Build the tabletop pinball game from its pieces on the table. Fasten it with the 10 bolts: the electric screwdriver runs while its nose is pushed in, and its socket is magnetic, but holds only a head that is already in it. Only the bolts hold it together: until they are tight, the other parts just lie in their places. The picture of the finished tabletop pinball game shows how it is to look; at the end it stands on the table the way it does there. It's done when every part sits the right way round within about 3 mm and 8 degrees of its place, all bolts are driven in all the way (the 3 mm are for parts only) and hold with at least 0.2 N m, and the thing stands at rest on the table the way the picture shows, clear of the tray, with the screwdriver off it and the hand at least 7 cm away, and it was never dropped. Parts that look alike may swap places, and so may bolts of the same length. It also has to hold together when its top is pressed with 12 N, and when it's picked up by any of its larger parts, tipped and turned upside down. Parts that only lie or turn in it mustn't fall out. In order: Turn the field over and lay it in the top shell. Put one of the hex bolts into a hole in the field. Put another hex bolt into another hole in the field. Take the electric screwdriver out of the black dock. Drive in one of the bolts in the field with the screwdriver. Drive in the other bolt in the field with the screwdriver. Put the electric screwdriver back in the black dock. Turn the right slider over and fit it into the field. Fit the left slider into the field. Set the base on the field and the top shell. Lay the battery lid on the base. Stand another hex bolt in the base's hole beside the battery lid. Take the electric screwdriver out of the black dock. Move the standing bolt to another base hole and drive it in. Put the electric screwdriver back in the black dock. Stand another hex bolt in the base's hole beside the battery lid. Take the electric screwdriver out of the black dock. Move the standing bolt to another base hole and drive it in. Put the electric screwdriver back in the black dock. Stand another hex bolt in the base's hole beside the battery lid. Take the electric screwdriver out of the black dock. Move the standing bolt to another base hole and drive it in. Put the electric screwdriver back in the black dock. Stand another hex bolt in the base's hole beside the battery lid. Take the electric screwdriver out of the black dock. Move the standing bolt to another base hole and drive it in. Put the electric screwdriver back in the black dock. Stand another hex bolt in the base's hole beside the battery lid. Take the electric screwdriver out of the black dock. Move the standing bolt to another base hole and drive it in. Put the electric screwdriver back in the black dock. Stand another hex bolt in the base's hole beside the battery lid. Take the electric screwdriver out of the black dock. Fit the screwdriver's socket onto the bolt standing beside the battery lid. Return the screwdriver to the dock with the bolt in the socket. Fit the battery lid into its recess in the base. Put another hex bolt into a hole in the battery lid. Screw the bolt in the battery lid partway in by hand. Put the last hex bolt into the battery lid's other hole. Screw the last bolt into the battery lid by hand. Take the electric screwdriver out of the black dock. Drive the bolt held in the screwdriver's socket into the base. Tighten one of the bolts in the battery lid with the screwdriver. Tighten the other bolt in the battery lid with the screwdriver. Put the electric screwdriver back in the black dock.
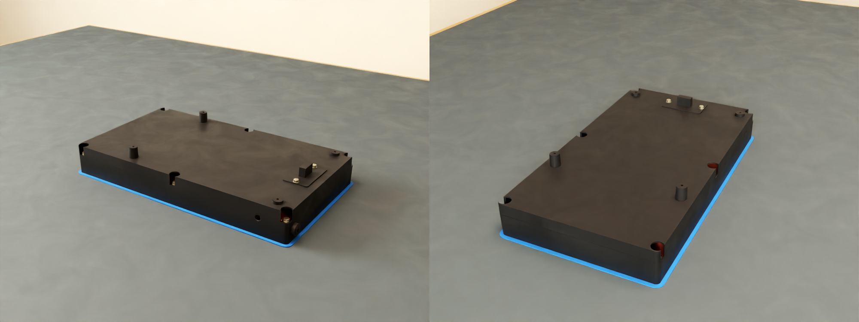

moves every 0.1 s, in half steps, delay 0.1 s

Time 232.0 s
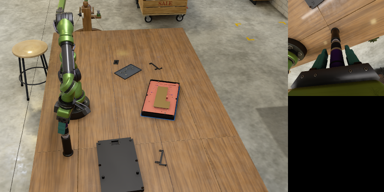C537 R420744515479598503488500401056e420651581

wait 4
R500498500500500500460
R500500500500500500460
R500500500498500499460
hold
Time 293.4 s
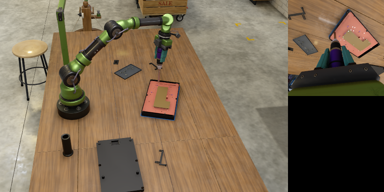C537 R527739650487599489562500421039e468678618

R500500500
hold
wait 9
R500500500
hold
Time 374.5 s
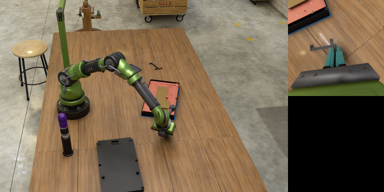C537 R535780545516590541593500463008e473687560

R499506502458500518500
R501502503474500510500
R502500501491500503500
hold
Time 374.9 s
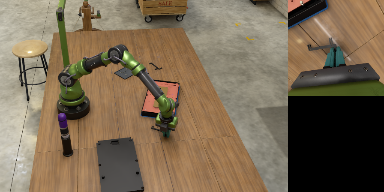C537 R535781545508598519593500463008e476684573

R500500500
hold
hold
hold
R500500500500500500513
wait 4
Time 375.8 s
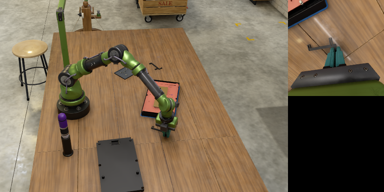C537 R535781545507598519593500463011e476684573

hold
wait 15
R500490500500502500500
R499478502500504500500
R496474505497516501500
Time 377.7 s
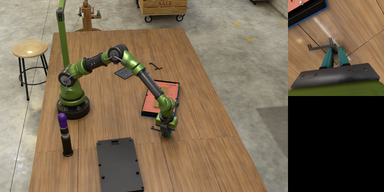C537 R535780545508598519593500462021e476684573

R492480506495532503500
R489488509495544503500
R486492510494554504500
R486494512494558504500
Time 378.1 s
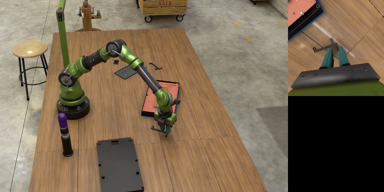C537 R533776547510598515582500443021e474679578

R486494512496558505500
R484494512496558507500
R483494513496558507500
R483494513498558508500
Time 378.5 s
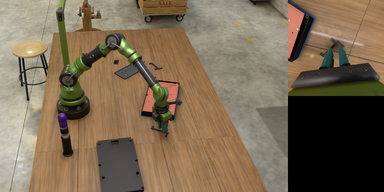C537 R530775549511599506550500413021e472676587

R483492513499558508500
R483492513499558508500
R483494513499558508500
R483496513499552508500
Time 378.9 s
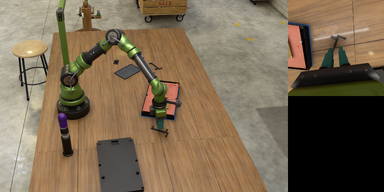C537 R526773552507600501507501400021e472676596

R487496513500546506500e500502521
R490498511500540506500
R491504510503532505500
R494512504501520503500
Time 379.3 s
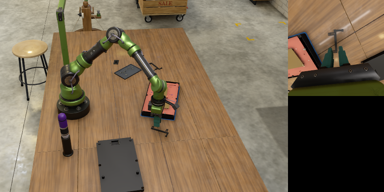C537 R523772555502600500471500404021e472677601

R497518503
R499514502
R500506500
R500500500500500500500
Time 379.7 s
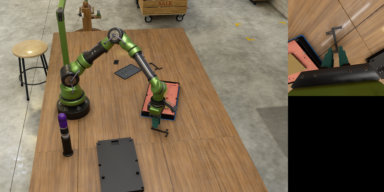C537 R522775556500600500463500407021e473678602

R500500500
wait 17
R503502499500500500496
R510508495
R515516492
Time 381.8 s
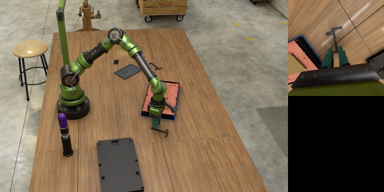C537 R522775556500600500463500407021e474679602

R516522490500500500506
R513524492
R505522497
R499516502
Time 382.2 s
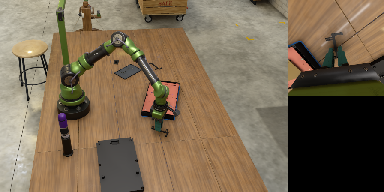C537 R526780554500600500463500407017e477683600

R495510503
R496506501
hold
hold
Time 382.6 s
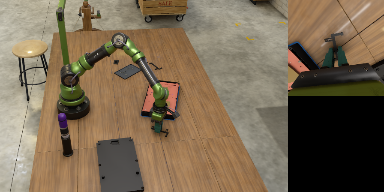C537 R525782554500600500463500407017e478684601

hold
hold
hold
hold
hold
hold
hold
hold
R500502500
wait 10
R499502502
R499500502
hold
hold
hold
hold
hold
hold
hold
R500500500500500500493
hold
hold
hold
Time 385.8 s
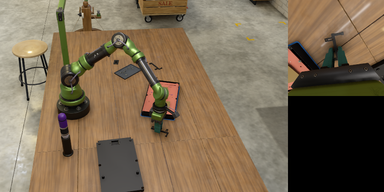C537 R525782554500600500463500407017e478684601

hold
R502500501500500500497
hold
R500500500
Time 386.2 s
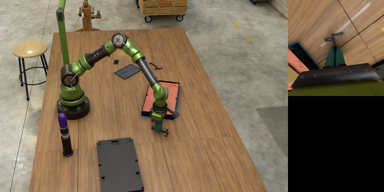C537 R525782554500600500463500407008e478684601

hold
R500500500500500500497
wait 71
R500490500
R500474500
R505462512500492500500
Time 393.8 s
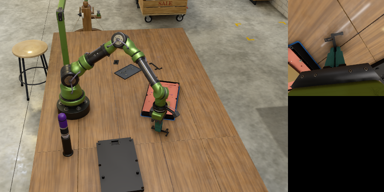C537 R525781554500600500463500407007e477683601

R510456528502480501500
R516460549500466500500
R522468568500454500500
R523476577500446500500
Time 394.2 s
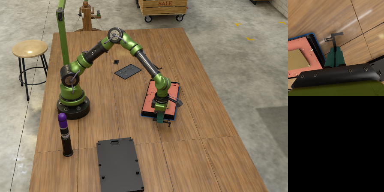C537 R528772563501600500481500402007e473678603

R523482577500444500500
R525490579500446500500
R525494579500446500500
R525498579502446501500
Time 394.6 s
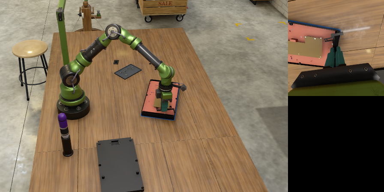C537 R533769580500600500523500403007e470676608

R525502579502446501500
R521504576500446500500
R521502578500446500500
R523502579500446500500
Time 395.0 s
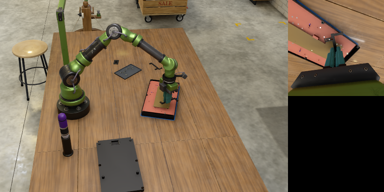C537 R538769597500600500561500421007e469677612

R525502579500446500500
R523502579500446500500
R523504579501448498500
R521506570503454499500
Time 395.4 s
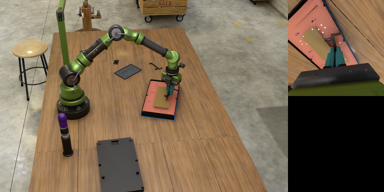C537 R543769615500600500588500452007e471681616

R520506561502460501500
R516512547500468500500
R511518537500476500500
R508522521500486500500
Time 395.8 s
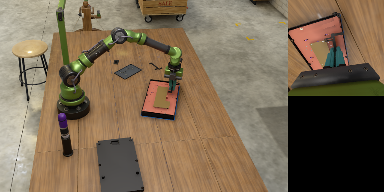C537 R547771627500600500598500478007e474686619

R504522508
R502514501
hold
hold
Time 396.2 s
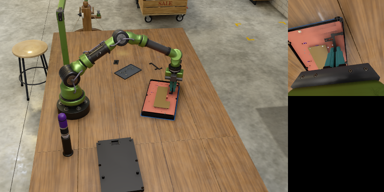C537 R547775629499600500598501482007e476689620

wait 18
R501502498
R503506499
R504508499
hold
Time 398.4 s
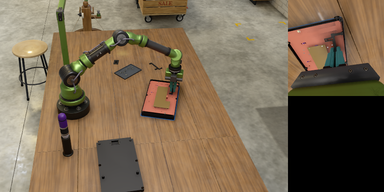C537 R548776629500600500598500482007e476690620

R498502499498498499500
hold
R499502502
R502502501
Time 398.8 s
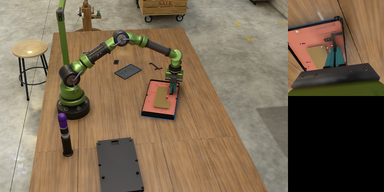C537 R548776629500600499599500483007e476690620

R504502501
hold
R500502500500502500500
hold
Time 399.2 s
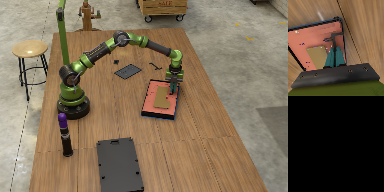C537 R548776629500600499599500483007e476691620

R497502501500502500500
hold
R498502499
hold
R501500498502498501500
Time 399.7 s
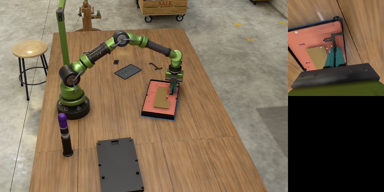C537 R548777629500600499598500482007e476691620

hold
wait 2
R499500497
R497500497
R497500497497502501500
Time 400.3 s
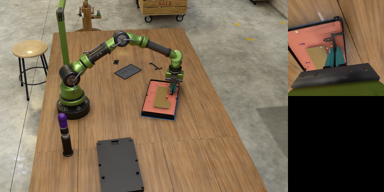C537 R548777629500600500599500483007e476690620

R499500497
R499500497499502502500
R501500498
hold
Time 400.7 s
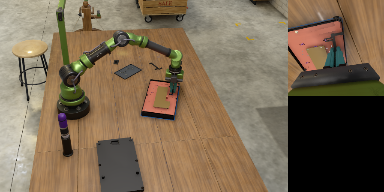C537 R548777629500600500598500482007e476691620

R498502499500500500500
R500502500
hold
hold
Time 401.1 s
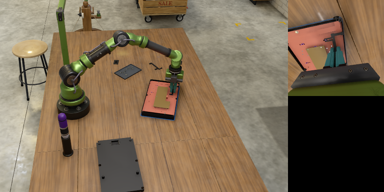C537 R548777629499600500598501482007e476691620

R497500497
hold
R499502497
hold
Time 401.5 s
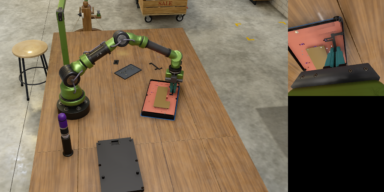C537 R548777629500600500598500482007e476690620

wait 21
R498502499498500499507
R498500499
hold
hold
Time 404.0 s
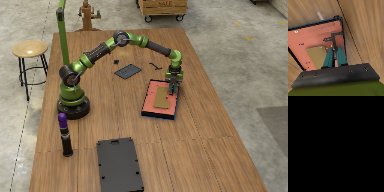C537 R548777629500600500598500482014e476690620

hold
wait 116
R500496500
R500482500
R498468508502502501506
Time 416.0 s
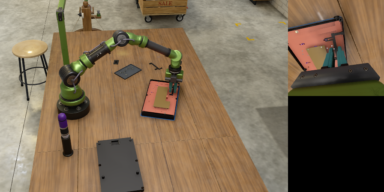C537 R548776629500600500598500482014e476690620

R486464531506510500500
R475466557509520499500
R464476579512530495500
R458486591515534494500
